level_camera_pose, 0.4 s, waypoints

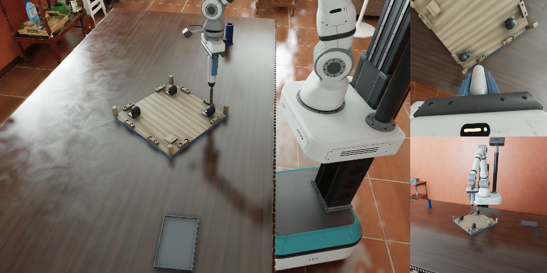R 26 603 995, -1 100 0, -31 0 95, 30. Base. Camera 776, 0 68 73, 100 0 0
R507651499499600500469500595030 B500500500

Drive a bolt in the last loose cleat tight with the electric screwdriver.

R507652499500600500469500595000
